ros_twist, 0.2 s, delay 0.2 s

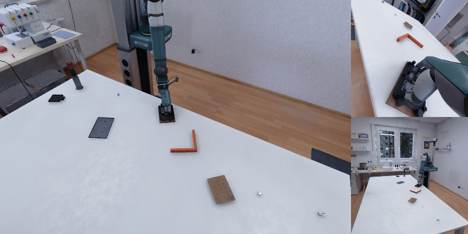R 453 -403 13, 11 7 -99, 53 -85 0, 5, tips 17 31 106, 19 58 108, 6 43 73. Base. Camera 864 -1101 780, -33 62 -71, 88 48 2

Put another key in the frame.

twist: {linear: {x: 0.000, y: 0.000, z: 0.000}, angular: {x: 0.00, y: 0.00, z: 0.00}}
gripper: {position: 0.000}
thumb: {thumb_x: 0.000, thumb_y: 0.009, thumb_z: 0.002}
index: {index_x: 0.000, index_y: 0.000, index_z: 0.000}
middle: {middle_x: 0.000, middle_y: 0.000, middle_z: 0.000}
cmd_vel: {linear: {x: 0.000, y: 0.000}, angular: {z: 0.00}}
